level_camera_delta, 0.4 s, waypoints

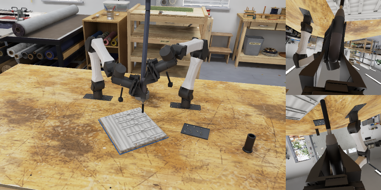R 18 632 1125, 95 32 -3, 4 -3 100, 31. L 23 546 1125, -88 47 2, -3 0 -100, 48. Camera 798, 1 49 87, 100 -2 0

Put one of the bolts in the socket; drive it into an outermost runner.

R500500500500500500495 L528500499500500499500
